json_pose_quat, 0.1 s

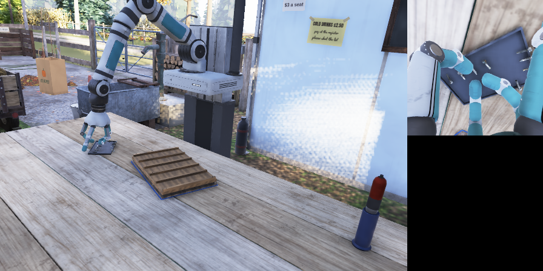R 581 -76 787, 8 -6 -99, -80 59 -10, 20, tips 0 -18 132, 111 -37 130, 10 15 133, -10 15 133, -113 -37 129. Base. Camera 1206 1059 1293, -72 -60 -34, -65 75 5
{"arm": {"position": [0.581, -0.076, 0.787], "rotation": [0.025, -0.449, 0.892, -0.046], "gripper": 0.020, "thumb": [0.000, -0.018, 0.132], "index": [0.111, -0.037, 0.130], "middle": [0.010, 0.015, 0.133], "ring": [-0.010, 0.015, 0.133], "little": [-0.113, -0.037, 0.129]}, "base": [0.000, 0.000, 0.000]}

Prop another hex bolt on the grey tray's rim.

{"arm": {"position": [0.574, -0.087, 0.776], "index": [0.113, -0.037, 0.129], "ring": [-0.011, 0.014, 0.133], "little": [-0.113, -0.036, 0.129]}}
